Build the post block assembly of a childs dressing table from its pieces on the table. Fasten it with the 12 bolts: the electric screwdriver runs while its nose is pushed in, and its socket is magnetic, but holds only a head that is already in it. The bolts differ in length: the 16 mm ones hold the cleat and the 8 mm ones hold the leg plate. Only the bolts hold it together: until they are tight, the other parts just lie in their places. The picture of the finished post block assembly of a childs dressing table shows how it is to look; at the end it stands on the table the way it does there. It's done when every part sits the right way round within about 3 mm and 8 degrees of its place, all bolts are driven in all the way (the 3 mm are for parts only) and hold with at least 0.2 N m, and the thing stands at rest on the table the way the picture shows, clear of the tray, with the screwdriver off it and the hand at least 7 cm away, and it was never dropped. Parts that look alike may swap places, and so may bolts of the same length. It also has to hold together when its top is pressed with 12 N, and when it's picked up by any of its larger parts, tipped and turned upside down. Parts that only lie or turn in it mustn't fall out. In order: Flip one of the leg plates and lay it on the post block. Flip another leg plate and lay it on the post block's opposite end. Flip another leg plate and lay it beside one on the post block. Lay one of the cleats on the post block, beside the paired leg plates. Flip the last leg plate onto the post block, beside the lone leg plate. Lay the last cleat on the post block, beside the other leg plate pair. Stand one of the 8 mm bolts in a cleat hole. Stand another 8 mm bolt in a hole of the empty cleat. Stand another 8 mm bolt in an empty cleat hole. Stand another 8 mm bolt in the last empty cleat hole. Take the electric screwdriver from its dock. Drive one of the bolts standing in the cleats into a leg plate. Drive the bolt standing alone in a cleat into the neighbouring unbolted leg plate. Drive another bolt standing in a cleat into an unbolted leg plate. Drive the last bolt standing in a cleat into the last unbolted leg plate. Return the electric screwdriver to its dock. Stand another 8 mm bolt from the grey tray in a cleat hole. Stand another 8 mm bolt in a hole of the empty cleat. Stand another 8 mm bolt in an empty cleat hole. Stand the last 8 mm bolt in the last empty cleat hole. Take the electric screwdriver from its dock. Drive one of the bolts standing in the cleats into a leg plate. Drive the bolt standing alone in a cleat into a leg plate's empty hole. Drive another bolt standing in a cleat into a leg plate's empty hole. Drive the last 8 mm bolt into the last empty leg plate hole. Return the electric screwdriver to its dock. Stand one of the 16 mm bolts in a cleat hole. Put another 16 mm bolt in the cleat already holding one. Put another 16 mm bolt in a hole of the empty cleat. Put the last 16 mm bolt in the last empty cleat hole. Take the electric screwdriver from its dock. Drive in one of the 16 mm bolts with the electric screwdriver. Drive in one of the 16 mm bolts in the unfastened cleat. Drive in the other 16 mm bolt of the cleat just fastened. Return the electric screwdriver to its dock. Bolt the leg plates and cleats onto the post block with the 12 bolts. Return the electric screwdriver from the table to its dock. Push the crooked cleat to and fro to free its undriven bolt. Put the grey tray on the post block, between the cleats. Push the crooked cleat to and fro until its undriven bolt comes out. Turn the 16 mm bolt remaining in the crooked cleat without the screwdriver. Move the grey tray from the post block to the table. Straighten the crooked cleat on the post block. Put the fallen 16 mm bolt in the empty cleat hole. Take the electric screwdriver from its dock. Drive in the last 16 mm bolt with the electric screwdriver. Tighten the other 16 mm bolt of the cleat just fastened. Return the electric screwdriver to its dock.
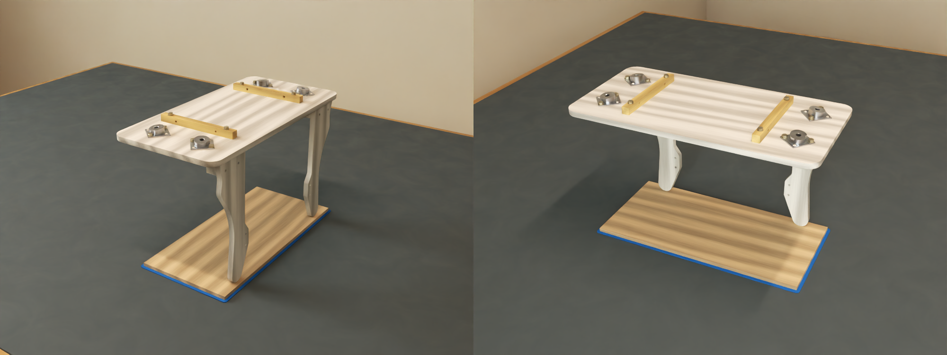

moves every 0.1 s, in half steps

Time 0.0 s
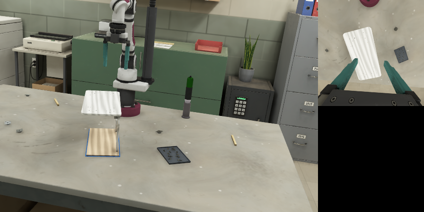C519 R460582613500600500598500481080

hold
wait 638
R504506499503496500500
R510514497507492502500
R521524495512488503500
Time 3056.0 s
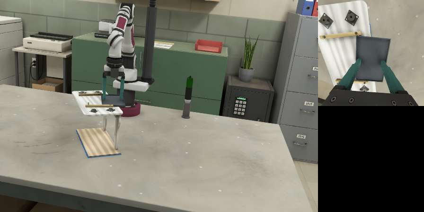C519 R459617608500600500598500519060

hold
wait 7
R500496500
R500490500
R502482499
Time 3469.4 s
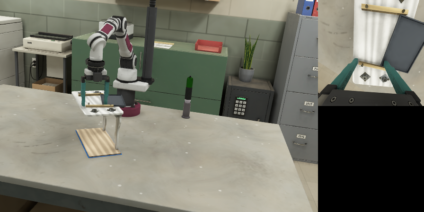C519 R443617587500600501591500541080

R500500500
hold
R500500500500500500480
hold
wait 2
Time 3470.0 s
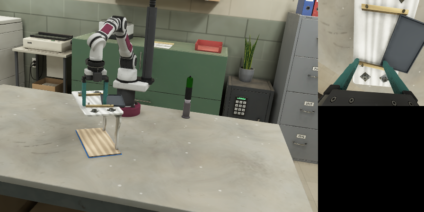C519 R443617587500600501591500541073

hold
hold
hold
hold
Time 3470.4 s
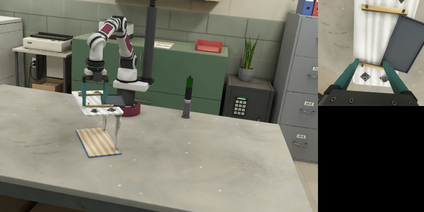C519 R443617587500600501591500541072

hold
hold
hold
hold
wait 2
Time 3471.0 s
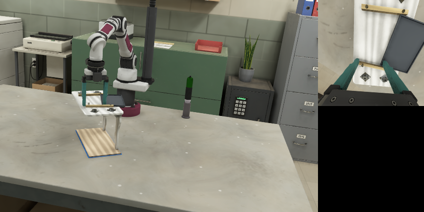C519 R443617587500600501591500541072

hold
hold
hold
hold
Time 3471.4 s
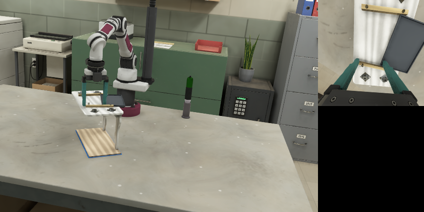C519 R443617587500600501591500541072

hold
hold
hold
hold
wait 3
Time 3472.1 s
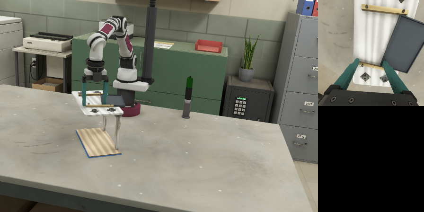C519 R443617587500600501591500541072

hold
hold
hold
hold
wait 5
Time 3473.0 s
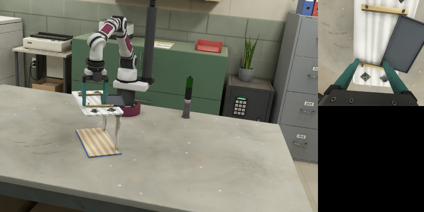C519 R443617587500600501591500541072

hold
hold
hold
hold
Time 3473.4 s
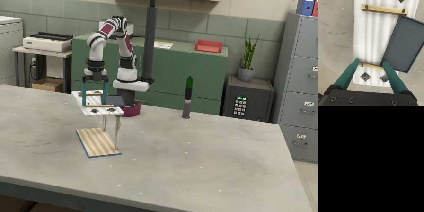C519 R443617587500600501591500541072

hold
hold
hold
hold
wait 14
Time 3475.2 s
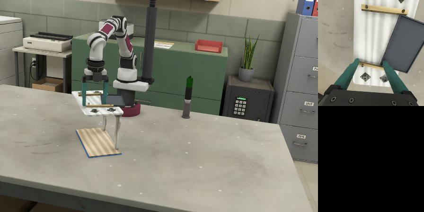C519 R443617587500600501591500541072

hold
hold
hold
hold
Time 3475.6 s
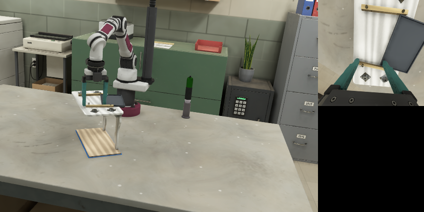C519 R443617587500600501591500541072

hold
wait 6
R502500499500498500514
hold
hold
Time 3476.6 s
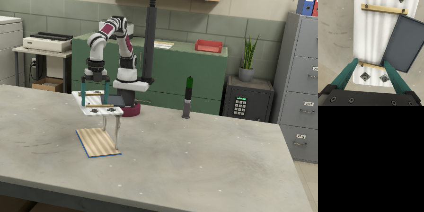C519 R443617587500600501591500541080

hold
R500498500
R500490500
R500482500
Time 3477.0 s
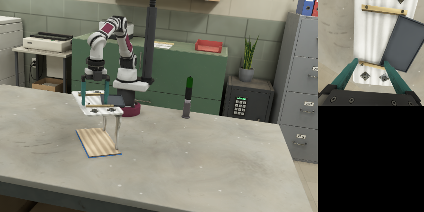C519 R443616587500600501591500541080

R500480500
R500482500500490500500
R500488500500452500500
R500496500500414500500
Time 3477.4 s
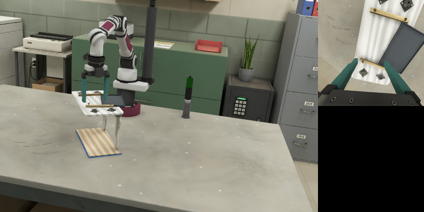C519 R443612587500600501579500561080

R500500500500396500500
R500500500500392500500
R500500500500390500500
R499500498500390500500
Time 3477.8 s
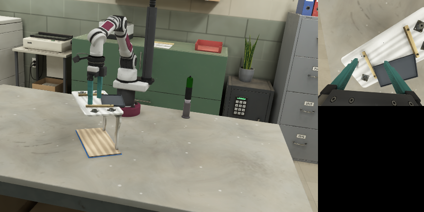C519 R443613587499600501513499599080

R499500498500392500500
R498500491500402500500
R497500460500440500500
R496502428500478500500
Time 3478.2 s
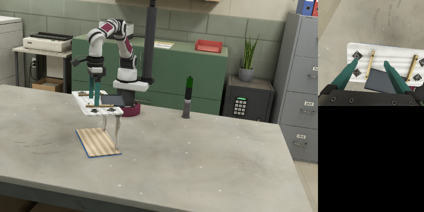C519 R443612581499600501458498591080

R497504435
R499504468
R501506492
R502514499
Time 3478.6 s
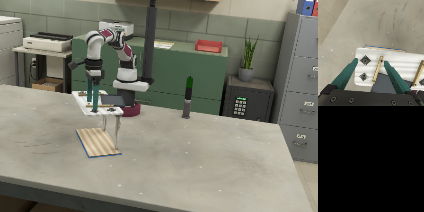C519 R443614575499600501458499591080

R500520500
R498520501
R498514501
R498508501
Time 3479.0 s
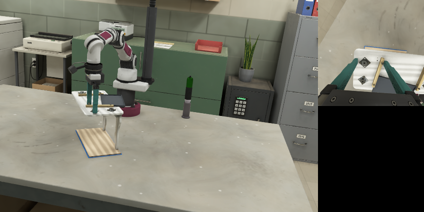C519 R443617575499600501458499591080

R500504500
R500502500
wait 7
R500500500500500500492
hold
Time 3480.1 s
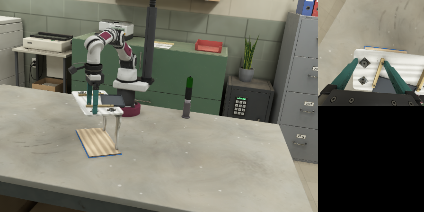C519 R443618575499600501458499591079

hold
hold
R502500499500500500480
R500500497
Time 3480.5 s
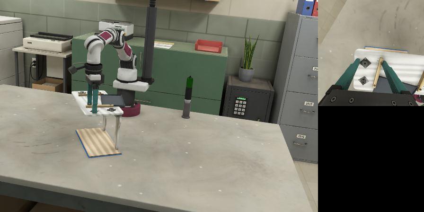C519 R443618575499600500458499591066

R500502500
R500502500
hold
R502500499
